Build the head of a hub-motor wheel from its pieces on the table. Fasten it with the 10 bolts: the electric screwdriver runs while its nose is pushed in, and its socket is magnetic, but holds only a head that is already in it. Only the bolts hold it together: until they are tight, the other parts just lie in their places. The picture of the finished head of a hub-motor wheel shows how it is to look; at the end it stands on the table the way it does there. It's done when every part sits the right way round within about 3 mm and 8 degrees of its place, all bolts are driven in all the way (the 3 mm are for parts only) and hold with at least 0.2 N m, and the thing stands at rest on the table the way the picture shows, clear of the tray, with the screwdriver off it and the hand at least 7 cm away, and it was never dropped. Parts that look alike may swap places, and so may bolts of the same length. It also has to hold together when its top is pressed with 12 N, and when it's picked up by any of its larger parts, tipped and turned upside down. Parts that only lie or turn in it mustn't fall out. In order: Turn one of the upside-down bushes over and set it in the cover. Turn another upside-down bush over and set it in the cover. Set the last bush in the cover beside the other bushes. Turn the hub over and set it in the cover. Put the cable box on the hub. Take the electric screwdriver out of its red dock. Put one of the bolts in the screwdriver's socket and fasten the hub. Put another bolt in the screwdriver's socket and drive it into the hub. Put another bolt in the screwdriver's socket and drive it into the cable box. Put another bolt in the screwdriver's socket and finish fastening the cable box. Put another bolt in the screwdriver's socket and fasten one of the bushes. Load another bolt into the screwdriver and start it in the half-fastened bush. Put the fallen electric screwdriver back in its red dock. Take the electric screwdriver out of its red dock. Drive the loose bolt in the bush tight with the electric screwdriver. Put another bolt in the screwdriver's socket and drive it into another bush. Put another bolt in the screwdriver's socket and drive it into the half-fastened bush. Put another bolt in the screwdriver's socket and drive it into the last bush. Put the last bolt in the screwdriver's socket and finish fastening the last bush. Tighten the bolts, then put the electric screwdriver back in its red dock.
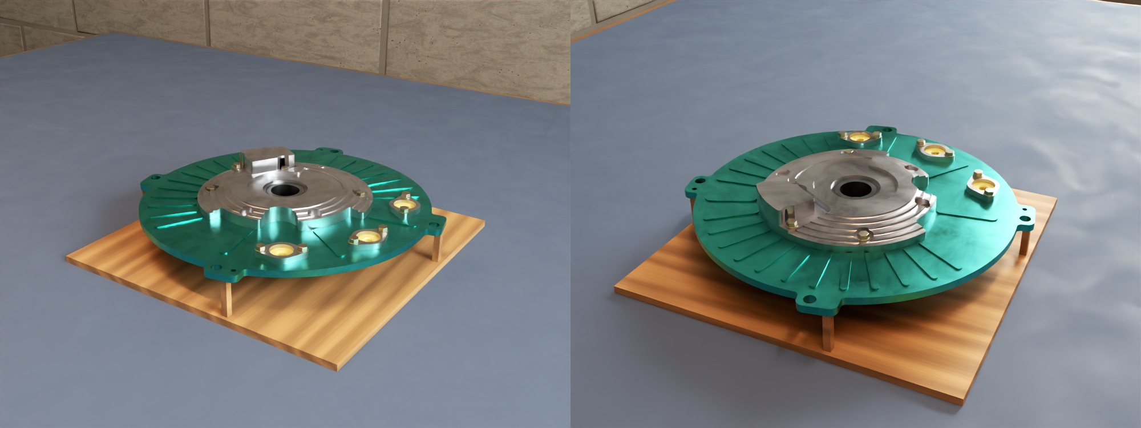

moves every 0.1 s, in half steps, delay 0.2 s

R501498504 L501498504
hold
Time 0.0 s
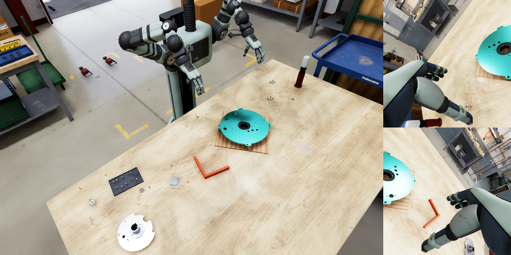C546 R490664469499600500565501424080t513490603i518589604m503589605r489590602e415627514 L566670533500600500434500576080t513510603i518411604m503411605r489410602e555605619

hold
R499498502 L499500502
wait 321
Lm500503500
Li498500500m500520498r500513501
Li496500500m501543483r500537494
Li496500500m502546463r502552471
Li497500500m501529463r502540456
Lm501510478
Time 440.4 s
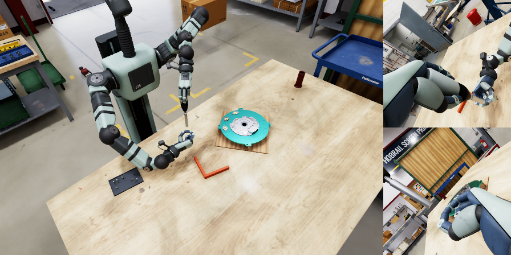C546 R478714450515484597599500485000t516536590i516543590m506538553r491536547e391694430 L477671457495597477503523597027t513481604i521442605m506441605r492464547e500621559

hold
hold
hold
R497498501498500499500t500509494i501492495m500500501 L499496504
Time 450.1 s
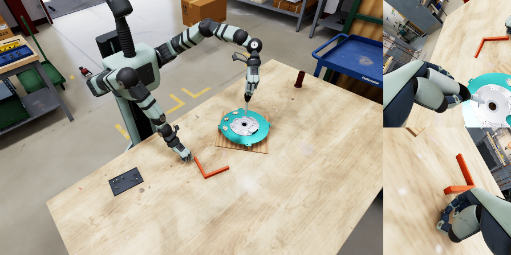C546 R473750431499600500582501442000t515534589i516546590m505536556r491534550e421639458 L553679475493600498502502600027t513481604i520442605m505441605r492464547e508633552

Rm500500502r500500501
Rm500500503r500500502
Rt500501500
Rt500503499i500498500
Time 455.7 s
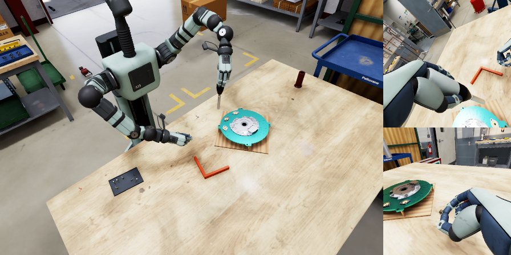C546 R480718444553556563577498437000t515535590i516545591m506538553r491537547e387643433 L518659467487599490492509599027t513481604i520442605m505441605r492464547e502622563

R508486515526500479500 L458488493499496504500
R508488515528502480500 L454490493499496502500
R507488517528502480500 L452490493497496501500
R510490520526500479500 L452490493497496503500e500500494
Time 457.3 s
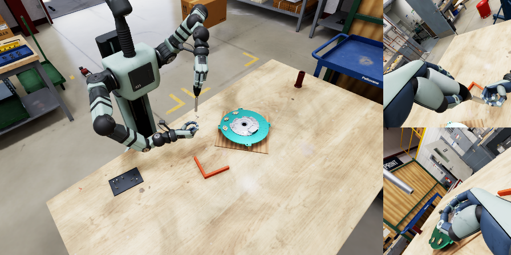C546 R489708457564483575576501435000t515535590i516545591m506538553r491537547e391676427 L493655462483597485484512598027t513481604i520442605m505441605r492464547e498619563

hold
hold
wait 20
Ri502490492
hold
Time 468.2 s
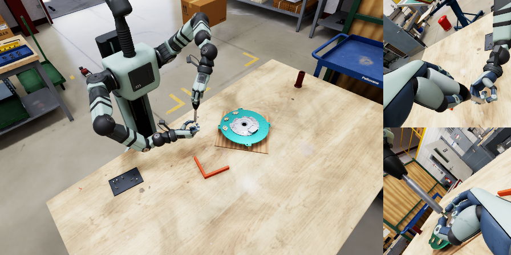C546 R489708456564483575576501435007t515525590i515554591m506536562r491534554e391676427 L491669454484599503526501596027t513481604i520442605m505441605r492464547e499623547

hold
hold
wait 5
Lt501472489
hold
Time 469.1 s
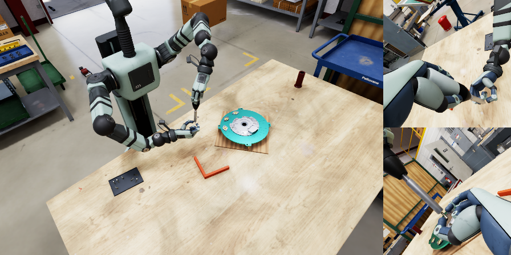C546 R489708456564483575576501435007t515525590i515554591m506537562r491534555e391676427 L491669454484599503526501596027t513480604i520442605m505441605r492464547e499623547

hold
hold
hold
Lt503471489
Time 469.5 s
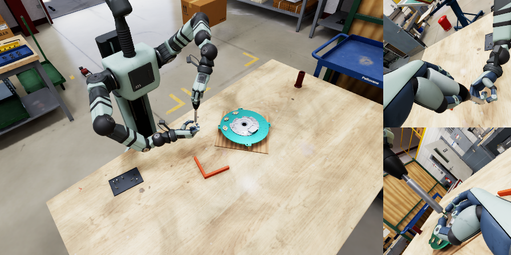C546 R489708456564483575576501435007t515525590i515554591m506537562r491534555e391676427 L491669454484599503526501596027t512481604i520442605m505441605r492464547e499623547

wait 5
Lt504471489
hold
hold
hold
hold
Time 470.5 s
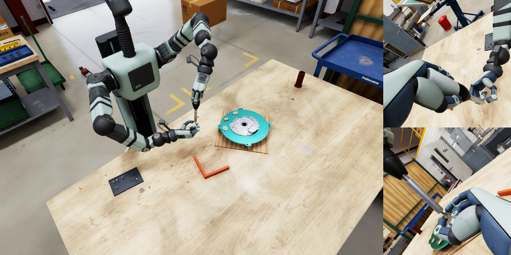C546 R489708456564483575576501435007t515525590i515554591m506537562r491534555e391676427 L491669454484599503526501596027t512481604i520442605m505441605r492464547e499623547

hold
hold
hold
hold
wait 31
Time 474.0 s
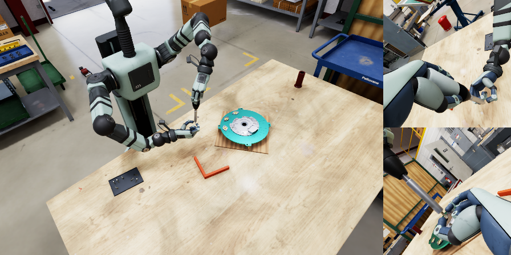C546 R489708456564483575576501435007t515525590i515554591m506537562r491534555e391676427 L491669454484599503526501596027t513481604i520442605m505441605r492464547e499623547

hold
hold
hold
hold
hold
Lt504471489
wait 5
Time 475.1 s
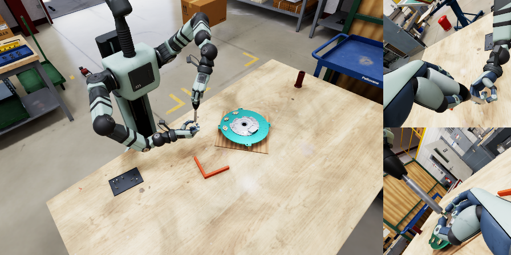C546 R489708456564483575576501435007t515525590i515554591m506537562r491534555e391676427 L491669454484599503526501596027t513481604i520442605m505441605r492464547e499623547

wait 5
Lt503471489
hold
hold
hold
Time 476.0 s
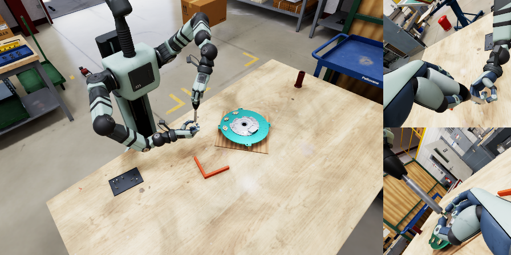C546 R489708456564483575576501435007t515525590i515554591m506537562r491534555e391676427 L491669454484599503526501596027t513481604i520442605m505441605r492464547e499623547

Lt502471489
hold
Lm500514495
hold
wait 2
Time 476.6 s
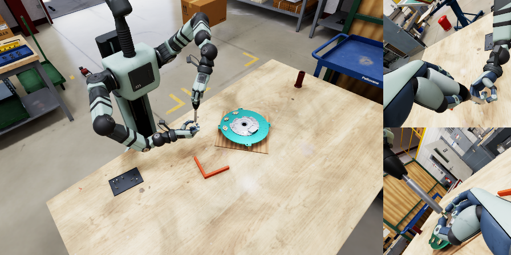C546 R489708456564483575576501435007t515525590i515554591m506537562r491534555e391676427 L491669454484599503526501596027t513481604i520442605m506441605r492464547e499623547

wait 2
Lt503471489
hold
R497500501
R493500496 L499494502
R485500489497502501500 L501490503
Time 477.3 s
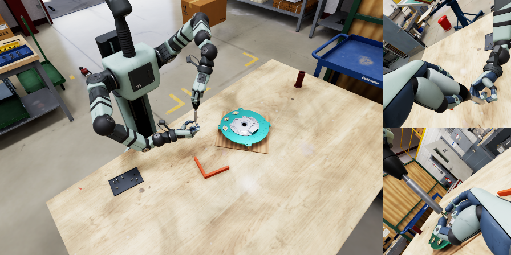C546 R489708456564483575576501435007t515525590i515554591m506537562r491534555e391676427 L491669454484599503526501596027t513481604i520442605m506441605r492464547e499623547

R473500479497502503500 L506486502500498500500
R461502471494504506500 L514486502501496498500
R453504464488508511500i500499500 L524486504501494498500
R445504461485510514500 L532488506499492497500
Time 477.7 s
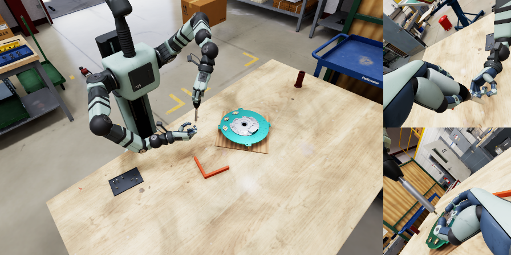C546 R483709452566487574575501434007t515525590i515554591m506537562r491534555e386673426 L493667454484599503525501597027t513481604i520442605m506441605r492464547e498623547

R439504461482512517500 L539492509499492497500t504471489
R437502462479512520500 L545496510501490498500
R433500466478514522500 L545500510501490498500
R433500466480514523500 L545502510499490497500
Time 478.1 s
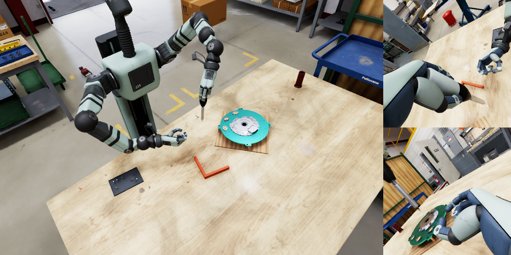C546 R473710443572503569569501428007t515525590i515553591m506537562r491534555e377666424 L500666455485599502519501598027t513481604i520442605m506441605r492464547e498623548

R437500467481514525500 L545504510499490497500
R442498466481514525500 L547506511499490496500
R443498467481514525500e446452522 L547506511499490496500t502471489
R443500467481514525500 L545506510499488497500
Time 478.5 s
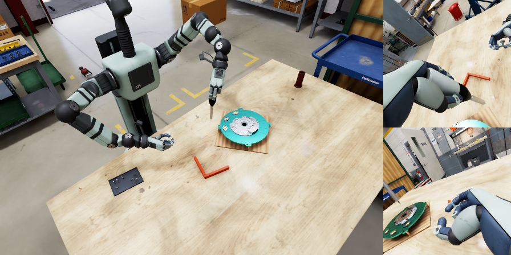C546 R459712435576527559561502420007t515525590i515553591m506537562r491534555e362653426 L511667457486599501512501599027t514481604i520442605m506441605r492464547e499623549

R443500467483514526500 L542506512501488498500e510516495
R443500469482514528500 L542506512501490498500
R442500471484514529500 L546506509499490497500
R442500471485514527500 L546506509499490497500
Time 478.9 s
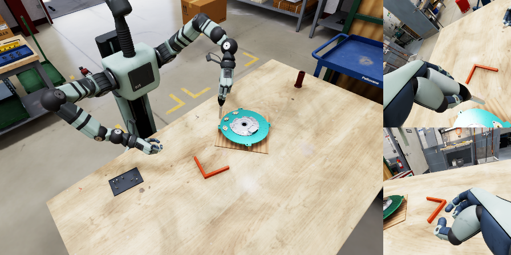C546 R446713426575549545551501414007t515525590i515553591m506537562r491534555e351642432 L521669459488599500503501600027t513481604i520442605m506441605r492464547e501625549

R445502469485514527500 L545508510499490497500
R445504469486514529500 L542508512499490497500
R445504467488514530500 L544510512499488497500
R445506467488514530500 L544514512501490498500
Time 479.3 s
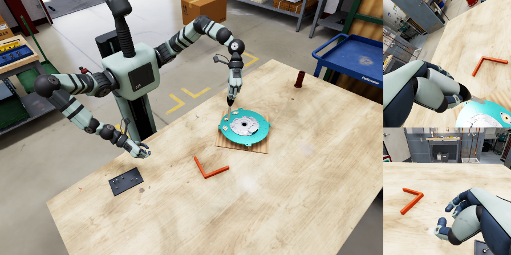C546 R433714419567568531541501409007t515525590i515553591m506537562r491534555e347631440 L531671460490599498496501600027t513481604i519442605m506441605r492464547e503627548

R445506467488516530500 L542516512501490498500
R447508468490516530500 L541516509499490497500
R445510467490514530500 L541516509499490497500
R445512469490514530500 L541520509499490497500i499513496
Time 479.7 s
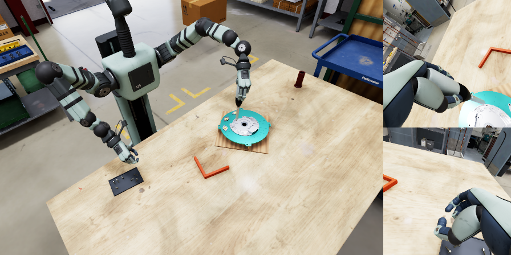C546 R419717410550585516529501404007t515525590i515553591m506537562r491534555e352620449 L542676462492600497487502599027t513481604i519442605m506441605r492464547e505631547

R444514471492514531500 L537522508499492497500
R444518471494514532500 L535528507499492497500m499515494
R442520471495514530500 L532530506499492497500
R443522469495514530500 L523530506501494498500
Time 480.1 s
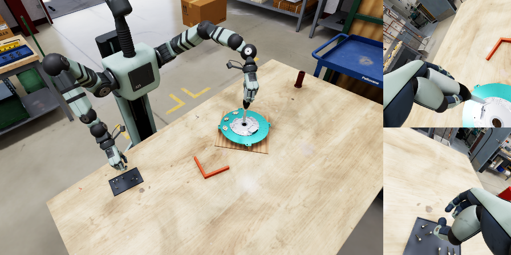C546 R408720403532594507519501402007t515525590i515553591m506537562r491534555e358616452 L550680463493600496481502598027t513481604i520442605m506441605r492464547e507634546

R449526469496514530500 L515524505500496500500
R456530473498514527500 L508518502498498499500
R464530480498510520500 L504510501498498499500
R471524484497508516500 L500504500
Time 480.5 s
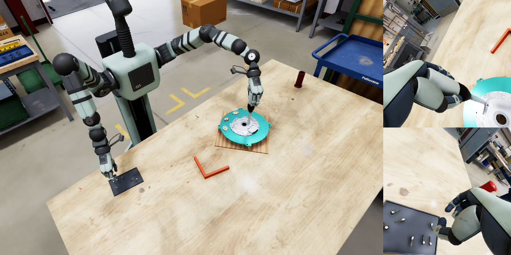C546 R396726396511599502509501400007t515525590i515553591m506537562r491534555e369616451 L556687464494600496477503597027t513481604i521442605m506441605r492464547e509638545

R480520489499506510500
R489512494498502506500 L497496503
hold
R497500501 Lt503471489
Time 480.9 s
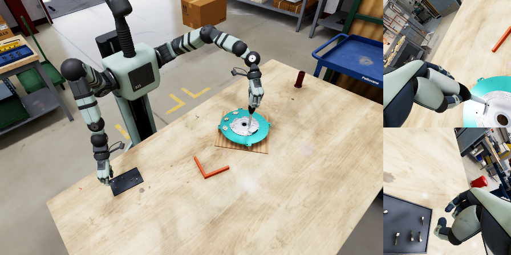C546 R390731392501600500503500400007t515525590i515553591m506537562r491534555e376620447 L556689464494600495476503597027t513481604i521442605m506441605r492464547e510639545

hold
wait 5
Lt504471489
hold
hold
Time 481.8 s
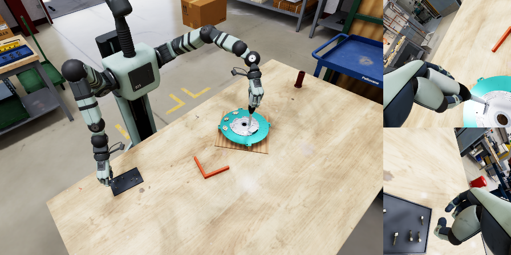C546 R390731392500600500503500400007t515525590i515553591m506537562r491534555e377620446 L556689464494600495476503597027t513481604i521442605m506441605r492464547e510639545

hold
hold
hold
hold
hold
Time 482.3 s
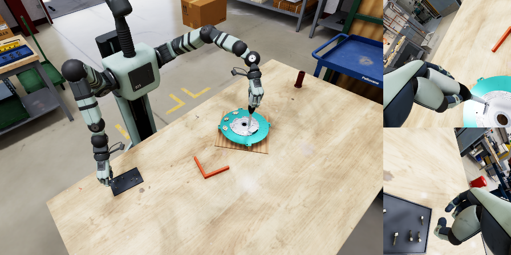C546 R390731392500600500503500400007t515525590i515553591m506537562r491534555e377620446 L556689464494600495476503597027t514481604i521442605m506441605r492464547e510639545

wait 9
Lt502471489
hold
hold
hold
hold
hold
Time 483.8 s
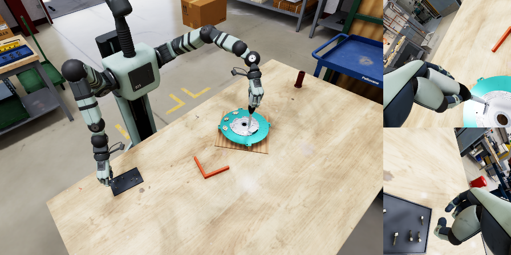C546 R390731392500600500503500400007t515525590i515553591m506537562r491534555e377620446 L556689464494600495476503597027t513481604i521442605m506441605r492464547e510639545

Lt503471489
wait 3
L499500504
L501504504
L502508507
L500510506
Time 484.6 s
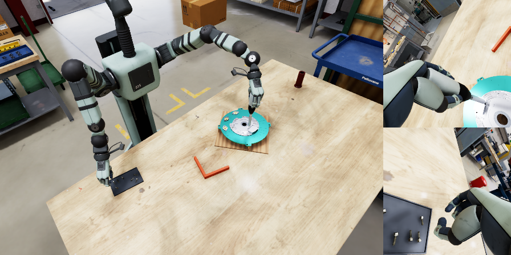C546 R390731392500600500503500400007t515525590i515553591m506537562r491534555e377620446 L557689464494600495476503597027t513481604i521442605m506441605r492464547e510639546

L498512506
L497512503
L495510503
L495504503
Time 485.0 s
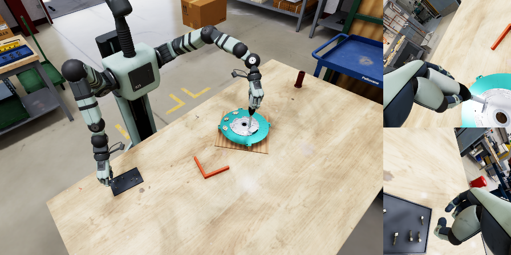C546 R390731392500600500503500400007t515525590i515553591m506537562r491534555e377620446 L557693465494600495476503597027t513481604i521442605m506441605r492464547e511640547

L497500503
hold
hold
L497496501
hold
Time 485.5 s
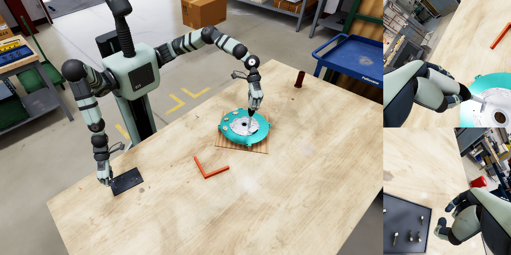C546 R390731392500600500503500400007t515525590i515553591m506537562r491534555e377620446 L557694465494600495476503597027t513481604i521442605m506441605r492464547e511641547

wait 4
Lt504471489
hold
hold
Lt503471489
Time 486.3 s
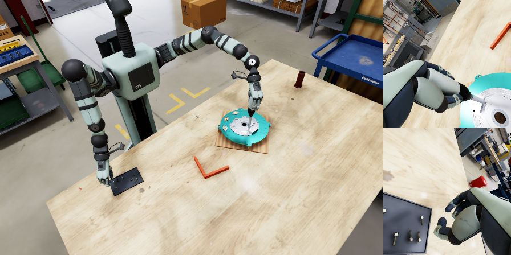C546 R390731392500600500503500400007t515525590i515553591m506537562r491534555e377620446 L557694465494600495476503597027t514481604i521442605m506441605r492464547e511641547

hold
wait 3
Lt502471489
hold
hold
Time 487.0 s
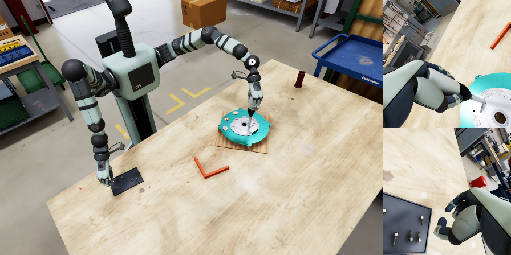C546 R390731392500600500503500400007t515525590i515553591m506537562r491534555e377620446 L557694465494600495476503597027t514481604i521442605m506441605r492464547e511641547

hold
hold
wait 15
L499498504
L499500502
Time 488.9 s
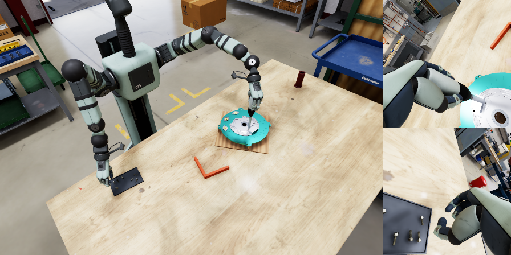C546 R390731392500600500503500400007t515525590i515553591m506537562r491534555e377620446 L557694465494600495476503597027t514481604i521442605m506441605r492464547e511641547

L499500502
L497500501
hold
L497498503
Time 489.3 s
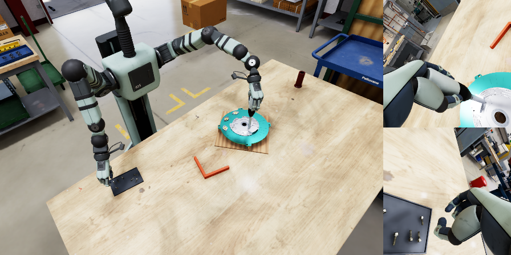C546 R390731392500600500503500400007t515525590i515553591m506537562r491534555e377620446 L557695465494600496476503597027t514481604i521442605m506441605r492464547e511641547

hold
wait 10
Lt502471489
hold
hold
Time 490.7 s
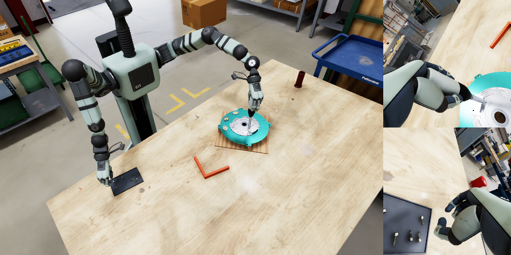C546 R390731392500600500503500400007t515525590i515553591m506537562r491534555e377620446 L557695465494600495476503597027t514481604i521442605m506441605r492464547e511641547

hold
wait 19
Lt502474491i498512497m499513495
L497502501t502479494i498509498m499510497
L497506501t501482495i498508498m499509497
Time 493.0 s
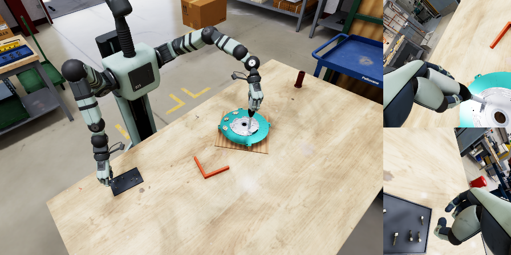C546 R390731392500600500503500400007t515525590i515553591m506537562r491534555e377620446 L557695465494600495476503597027t513481604i521442605m506441605r492464547e511641547

L497508503t501485496i498507498m500508497
L497508503t501487497i499506499m500507498
L497508503t501488497i499505499m500506498
L499508504t500489498
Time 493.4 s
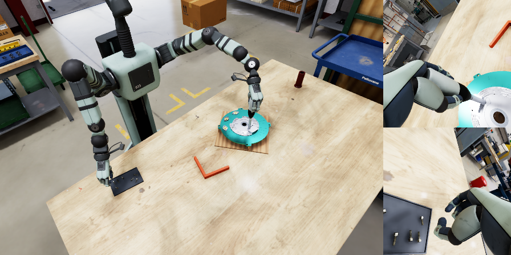C546 R390731392500600500503500400007t515525590i515553591m506537562r491534555e377620446 L557697465494600495476503597028t514481604i520441605m505441605r492464547e512642547

L499510502t500490498i499505499m500505498
L499510502i499504499
Lt500490498
R499498502
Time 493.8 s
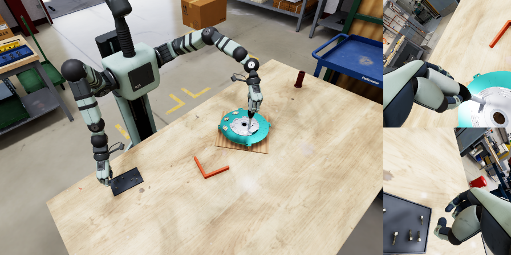C546 R390731392500600500503500400007t515525590i515553591m506537562r491534555e377620446 L557698464494600495477504597028t514482604i520441605m505440605r492464547e512642547

Lt500491498
Lm501504499
L499510504t499492498i500503499
Lt500497500i500501500m500502500
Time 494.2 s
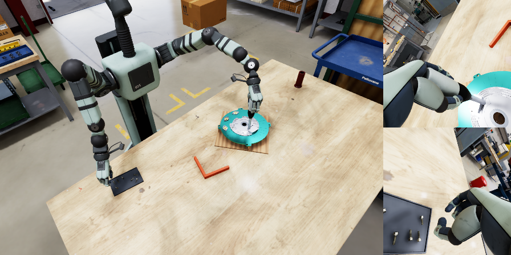C546 R390731392500600500503500400007t515525590i515553591m506537562r491534555e377620446 L557698464494600495476504597028t514482604i519441605m505440605r492464547e512642547

Lt500500501i500499500m499500500
Lt500501500m499499500
L501508504i500499500
Lt500501500i500499500m500499500
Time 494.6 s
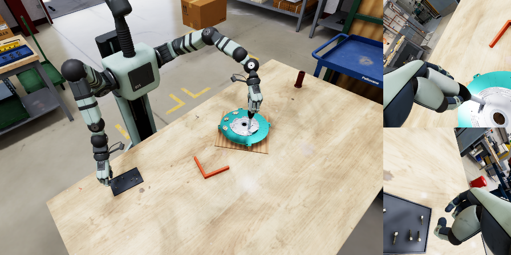C546 R390731392500600500503500400007t515525590i515553591m506537562r491534555e377620446 L557698464494600495477504597030t513483605i520440605m505440605r492464547e512642547

Lt500502500i500497500m500498500
Lt500502500m500498500
Lm500498500
hold
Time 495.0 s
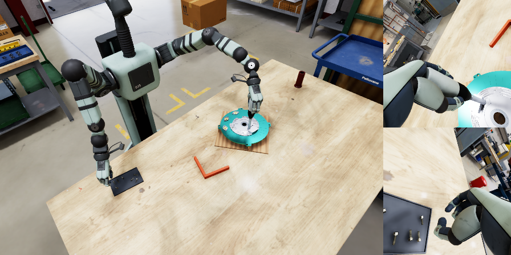C546 R390731392500600500503500400007t515525590i515553591m506537562r491534555e377620446 L557698464494600495477504597035t513485604i520437605m505437605r492464547e512643547

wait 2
L499510504503500499500t499499500i500501500m501501500r500502506
Lt499495500i500505500m501505500r500502509
hold
Lt500495500i500505500m500505500
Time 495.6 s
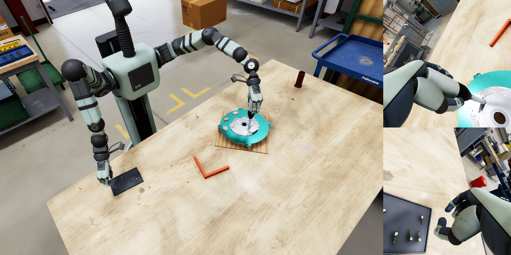C546 R390731392500600500503500400007t515525590i515553591m506537562r491534555e377620446 L557698464495600495477504597035t513485604i520437605m505437605r492466550e512642547

Li500502499m500502499
L498510506t501484496i499507498m499507497r500500498
L498512506t503472491i498513496m499513495
Lt503469488i498515495m499515494r500500497
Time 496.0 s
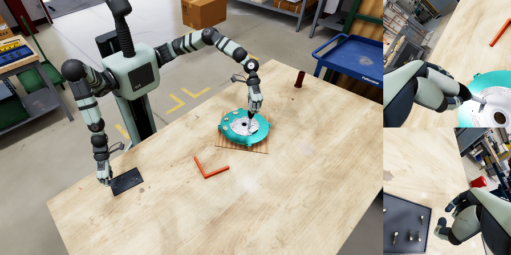C546 R390731392500600500503500400007t515525590i515553591m506537562r491534555e377620446 L557698464495600495477504597030t513483605i520440605m506440605r492466556e512642547

Lt503469488i498517495m500516494
Lt503469488r500500498
L499512504r500500498
Lr500500498
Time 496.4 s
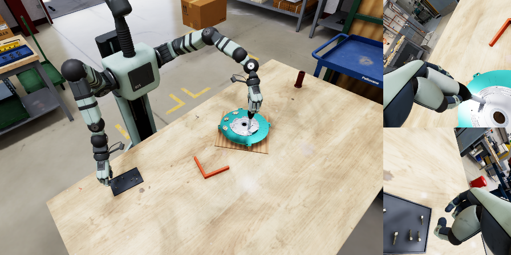C546 R390731392500600500503500400007t515525590i515553591m506537562r491534555e377620446 L557699464495600495477504597027t513481604i519441605m505441605r492466553e512643547

Lr500500498
Lr500500498
L499512504r500499498
Lr500499498
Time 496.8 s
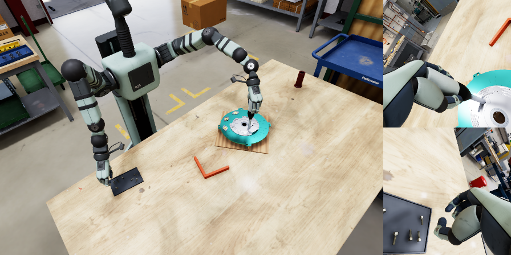C546 R390731392500600500503500400007t515525590i515553591m506537562r491534555e377620446 L557699464496600495477504597027t513481604i520441605m506441605r492466550e512643547

hold
L499512504r500499498
hold
Lr500499499
